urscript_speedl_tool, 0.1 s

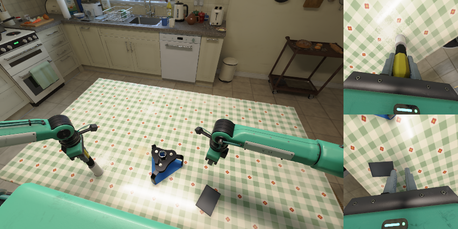R 179 627 317, -1 100 -1, 50 1 87, 19. L -395 622 333, 0 100 -1, 43 -1 -90, 29. Head 14 46. Camera 800, 0 72 69, 100 0 0

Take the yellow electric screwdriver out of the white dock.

speedl(in_tool([0.000, 0.000, 0.000, 0.00, 0.00, 0.00]), a=5) # right
rq_move(210) # right
speedl(in_tool([0.000, -0.001, -0.020, 0.00, 0.00, 0.00]), a=5) # left
rq_move(255) # left
set_head([0.00, 0.00])
